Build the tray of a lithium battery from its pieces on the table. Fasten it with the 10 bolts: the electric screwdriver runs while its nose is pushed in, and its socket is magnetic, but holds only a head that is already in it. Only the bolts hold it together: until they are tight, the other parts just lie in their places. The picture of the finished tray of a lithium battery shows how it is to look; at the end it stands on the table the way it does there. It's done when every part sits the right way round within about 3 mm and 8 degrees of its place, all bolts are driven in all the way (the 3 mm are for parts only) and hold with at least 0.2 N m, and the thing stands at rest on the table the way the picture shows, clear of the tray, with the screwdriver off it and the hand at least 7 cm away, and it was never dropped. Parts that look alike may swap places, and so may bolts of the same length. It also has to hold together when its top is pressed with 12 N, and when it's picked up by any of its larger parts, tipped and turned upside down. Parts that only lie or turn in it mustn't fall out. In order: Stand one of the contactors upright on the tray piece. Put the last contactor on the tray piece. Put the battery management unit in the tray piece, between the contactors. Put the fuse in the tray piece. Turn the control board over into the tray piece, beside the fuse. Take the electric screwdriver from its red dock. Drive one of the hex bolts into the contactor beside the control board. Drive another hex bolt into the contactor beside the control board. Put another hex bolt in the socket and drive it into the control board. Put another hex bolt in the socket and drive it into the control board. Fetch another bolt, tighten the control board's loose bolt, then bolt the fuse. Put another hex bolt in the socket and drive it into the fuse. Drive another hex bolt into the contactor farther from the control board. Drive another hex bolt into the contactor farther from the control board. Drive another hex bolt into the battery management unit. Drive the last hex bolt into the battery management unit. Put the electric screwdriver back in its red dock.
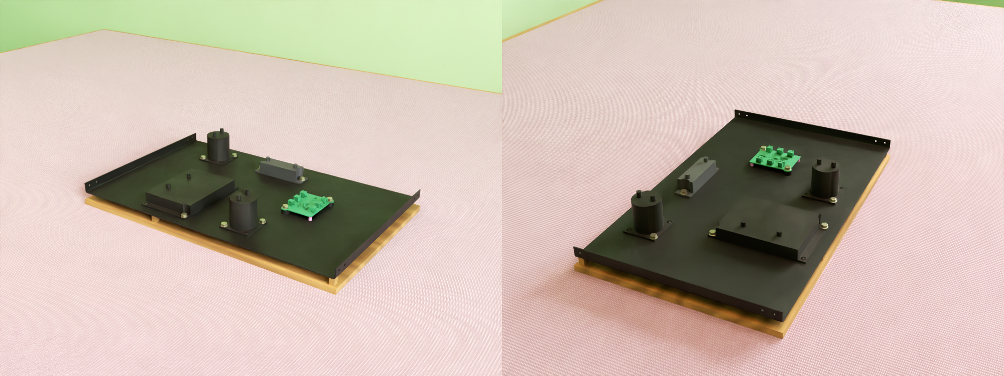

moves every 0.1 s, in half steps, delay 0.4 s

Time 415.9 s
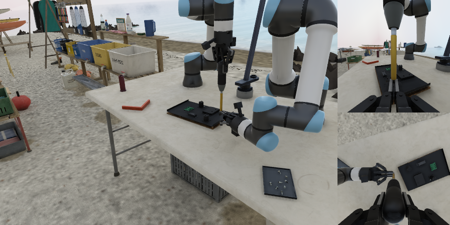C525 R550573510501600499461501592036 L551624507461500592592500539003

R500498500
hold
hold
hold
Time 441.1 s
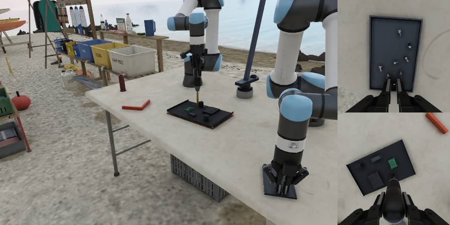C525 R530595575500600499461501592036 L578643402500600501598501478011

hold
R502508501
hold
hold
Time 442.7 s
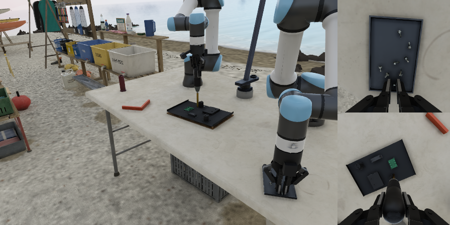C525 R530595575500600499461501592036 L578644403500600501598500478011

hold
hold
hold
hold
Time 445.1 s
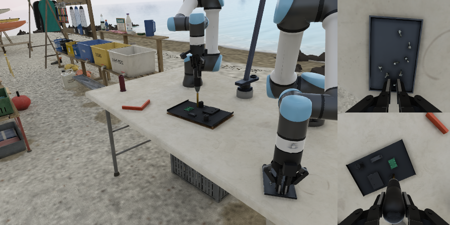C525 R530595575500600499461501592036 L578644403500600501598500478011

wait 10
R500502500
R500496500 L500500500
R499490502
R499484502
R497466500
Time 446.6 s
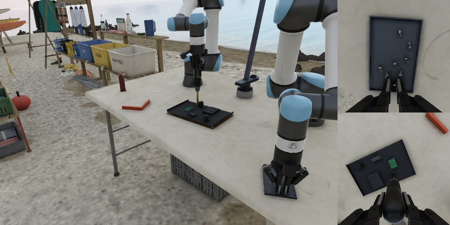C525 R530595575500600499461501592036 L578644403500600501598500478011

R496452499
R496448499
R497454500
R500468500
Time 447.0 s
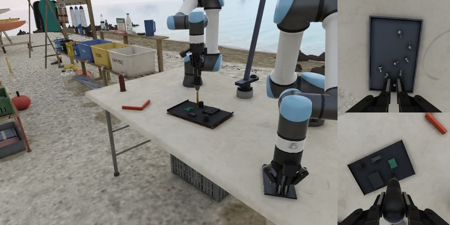C525 R530592576501600499461501592036 L578644403500600501598500478011

hold
R500496500
hold
hold
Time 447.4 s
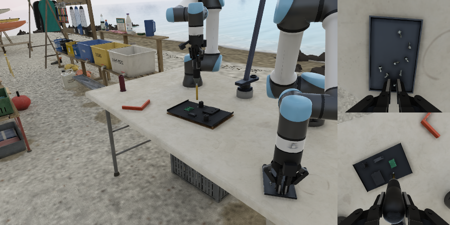C525 R529582576501600499461501592036 L578644403500600501598500478011

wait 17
L500498500
hold
hold
hold
hold
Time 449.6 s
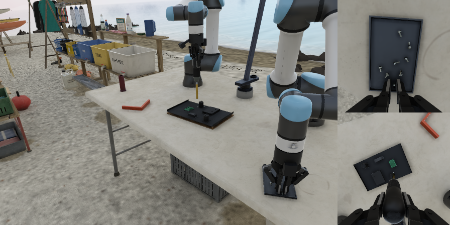C525 R529582576501600499461501592036 L578644403500600501598500478011

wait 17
L500500500500500500489
hold
hold
hold
hold
hold
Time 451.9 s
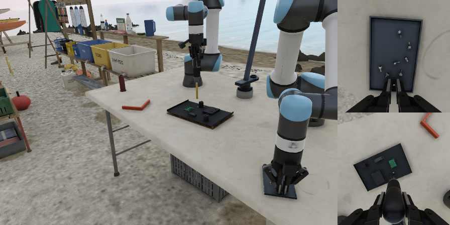C525 R529582576501600499461501592036 L578643403500600501598500478006

hold
L500498500
L499494502
L499488504
L500488513
L499492524
L499496534
L500498537
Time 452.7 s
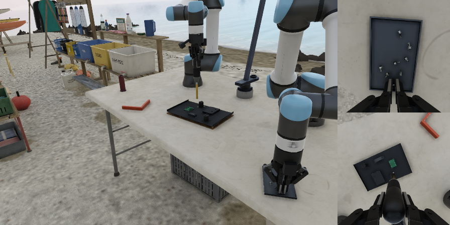C525 R529582576501600499461501592036 L578643403500600501598500478006

L499500539
L499500539
L499500539
L499502539
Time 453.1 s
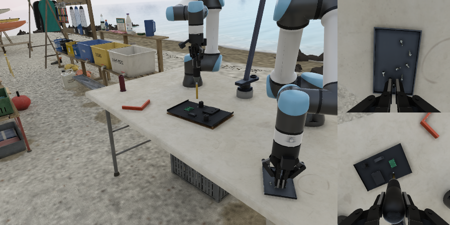C525 R529582576501600499461501592036 L578641409500600501598500478006

L499504532
L500508520
L502510511
L501510506
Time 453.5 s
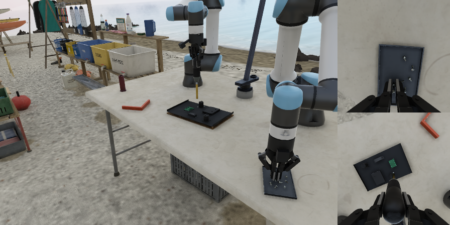C525 R529582576501600499461501592036 L578641417500600501598500478006

L500506500
hold
L500500500500500500514
L500500500500500500504
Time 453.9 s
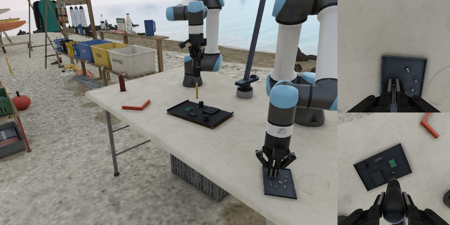C525 R529582576501600499461501592036 L578643421500600501598500478006

hold
hold
hold
hold
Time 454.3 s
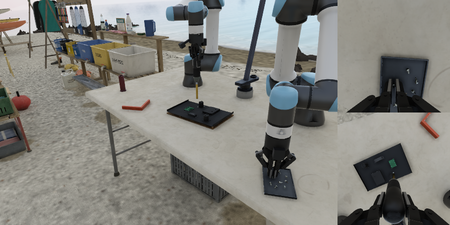C525 R529582576501600499461501592036 L578643421500600501598500478017

L500500497
L499500494
L499500492
L498500489
L497502488
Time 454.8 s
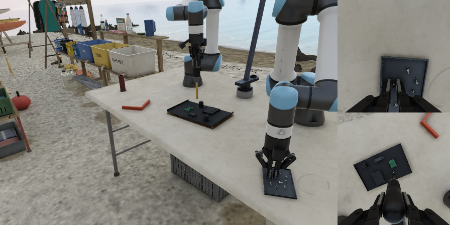C525 R529582576501600499461501592036 L578643421500600501598500478010

L498500489
L499500492
hold
L500500500
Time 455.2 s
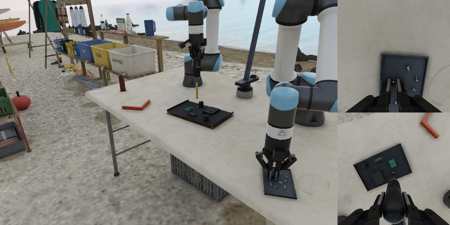C525 R529582576501600499461501592036 L578643419500600501598500478010

hold
hold
hold
hold
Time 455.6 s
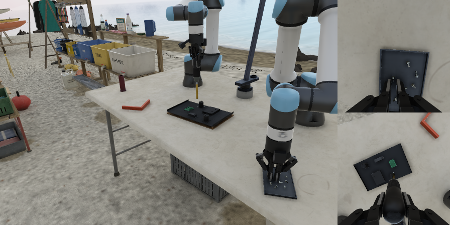C525 R529582576501600499461501592036 L577643418500600501598500478010

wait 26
L500502500
hold
hold
hold
hold
hold
hold
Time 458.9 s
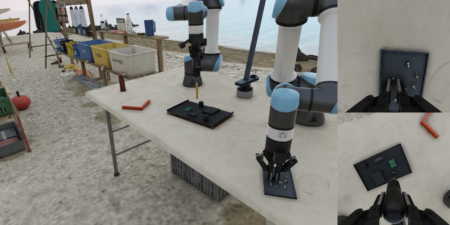C525 R529582576501600499461501592036 L577644418500600501598500478010

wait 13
L500500500500500500490
hold
hold
hold
hold
hold
hold
hold
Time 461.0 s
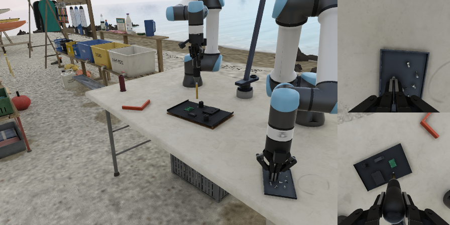C525 R529582576501600499461501592036 L577644418500600501598500478002

L500500500500500500507
hold
hold
hold
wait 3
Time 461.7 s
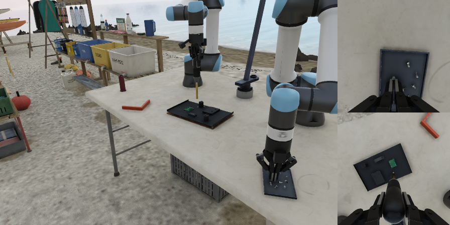C525 R529582576501600499461501592036 L577643418500600501598500478002

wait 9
L500502500
L500504500
hold
hold
L500500500
L500494500500500500490
L500486500
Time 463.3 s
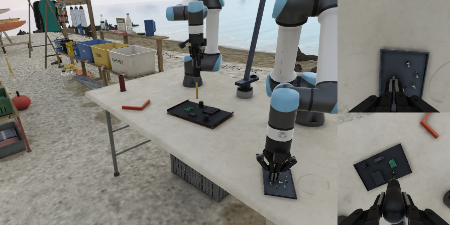C525 R529582576501600499461501592036 L577644418500600501598500478002

L500478500
L500474500
L500474500
L500480500
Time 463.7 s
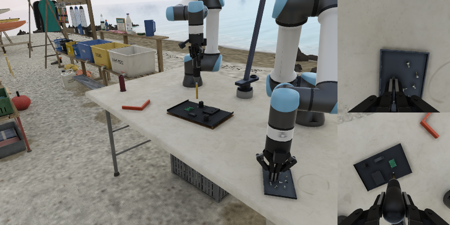C525 R529582576501600499461501592036 L577643418500600501598500478002

L500486500
L500492500
hold
hold
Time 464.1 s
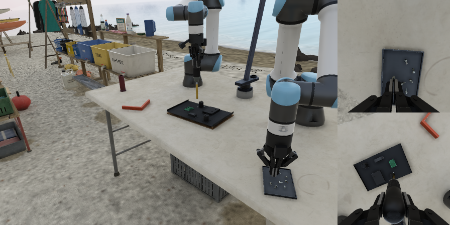C525 R529582576501600499461501592036 L577638418500600501598500478001

hold
hold
hold
hold
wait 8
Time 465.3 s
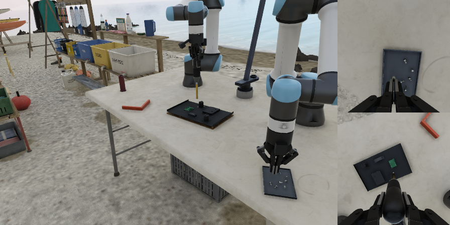C525 R529582576501600499461501592036 L577636418500600501598500478001

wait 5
L498494506503498502500
L493484520509496504500
L487478540520492507500
L478482566532488511500
L471486586542484514500
L471488596546482515500
L470488600549482514500
L470490600550482513500
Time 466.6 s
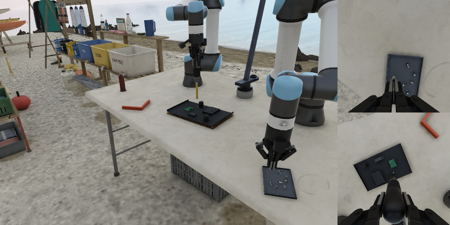C525 R529582576501600499461501592036 L576633422497600508598505481001

L470490600552484511500
L474486598553486509500
L476486597554486508500
L472490599554486508500
